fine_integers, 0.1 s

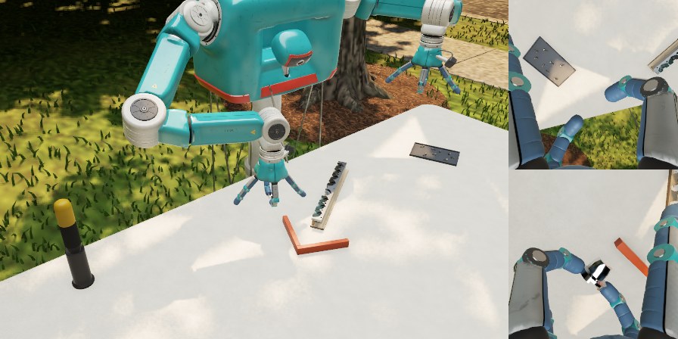R 336 -242 66, 0 0 -100, 91 -42 0, 28, tips 0 -21 111, 88 0 115, 0 20 111, -88 0 115. L 377 270 263, 1 0 -100, 48 -88 0, 37, tips 0 25 111, 95 0 110, 0 -25 111, -96 0 109. Base. Camera 1056 -825 734, -68 50 -53, 59 81 0
33589,-24248,6601,-26435,-16970,-40,2799,0,-2145,11132,8799,0,11534,0,1994,11131,-8834,0,11494,37748,27042,26342,-30429,-7701,-97,3701,0,2517,11126,9510,0,10961,0,-2525,11113,-9558,0,10854,0,0,0

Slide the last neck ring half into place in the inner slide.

32814,-19298,6526,-27749,-14722,-29,1350,0,-1956,11044,9152,0,11168,0,1786,10977,-8877,0,11437,37746,27037,26339,-30432,-7701,-93,3667,0,2520,11127,9623,0,10854,0,-2532,11105,-9568,0,10840,0,-2,1
